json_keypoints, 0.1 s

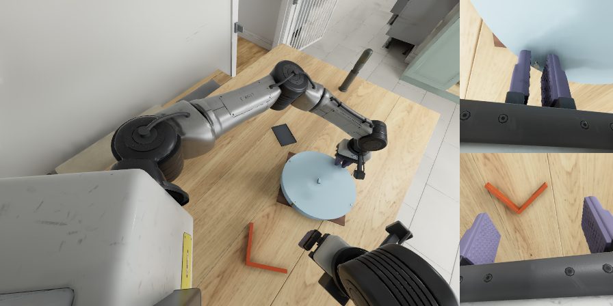R 362 38 274, 13 11 -98, 64 -77 0, 94. L 628 345 67, 0 -1 -100, -87 49 -1, 16. Base. Camera 165 66 687, 4 49 -87, 100 -8 0
{"right": {"points": [346.2, 24.4, 391.8, 325.6, 81.7, 273.7, 398.9, -5.6, 273.6]}, "left": {"points": [627.9, 346.1, 187.1, 612.5, 353.9, 67.0, 643.9, 336.4, 67.2]}, "base": [0.0, 0.0, 0.000]}

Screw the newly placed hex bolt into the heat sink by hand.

{"right": {"points": [346.0, 24.4, 392.0, 325.5, 81.7, 273.9, 398.8, -5.6, 273.8]}, "left": {"points": [627.5, 346.0, 187.1, 610.2, 346.6, 67.0, 646.0, 343.7, 67.2]}}
